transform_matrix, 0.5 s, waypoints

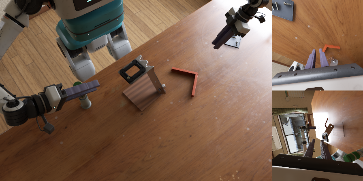R 447 -201 1076, 0 94 -33, -27 -32 -91, 25. L 472 408 899, -11 -41 -91, 90 -43 9, 17. Base. Camera 868 -302 1828, -38 25 -89, 55 83 0
right matrix: 0.964 -0.267 0.001 0.447 -0.089 -0.319 0.944 -0.201 -0.251 -0.910 -0.331 1.076; gripper: 0.025
left matrix: 0.425 0.899 -0.110 0.472 0.804 -0.430 -0.410 0.408 -0.415 0.086 -0.906 0.899; gripper: 0.017
base: 0.000 0.000 0.000

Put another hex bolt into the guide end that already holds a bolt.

right matrix: 0.963 -0.268 -0.001 0.447 -0.088 -0.320 0.943 -0.200 -0.253 -0.909 -0.332 1.076
left matrix: -0.140 0.988 -0.063 0.468 0.966 0.123 -0.226 0.502 -0.215 -0.092 -0.972 0.858
